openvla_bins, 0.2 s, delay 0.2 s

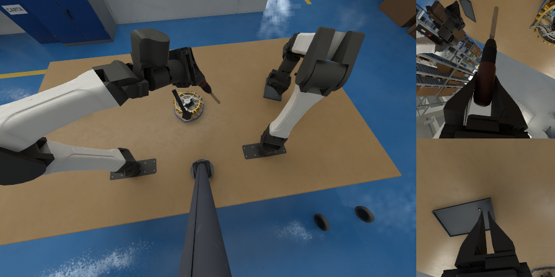R 382 -240 727, 0 39 92, -30 88 -37, 10. L -33 -207 482, 55 -52 65, -82 -19 54, 34. Camera 621, 0 -39 -92

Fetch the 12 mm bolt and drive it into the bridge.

125 127 130 128 119 107 36 128 128 128 128 128 128 83
